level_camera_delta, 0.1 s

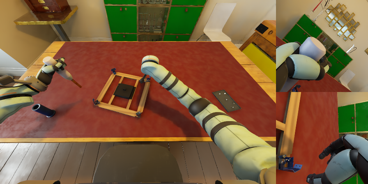R 76 443 450, 44 86 24, -49 0 87, 23, tips 13 15 104, 13 64 105, 5 37 62. L -279 250 299, 94 -4 34, 34 3 -94, 0, tips 29 -54 86, 16 -32 57, 5 -31 54. Base. Head 0 46. Camera 539, 0 84 55, 100 0 0

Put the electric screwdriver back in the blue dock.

R500500500500500500501t500500500i500500500m500500500 L500500500500500500500t499497498i501493490m500490494 B500500500 E499500
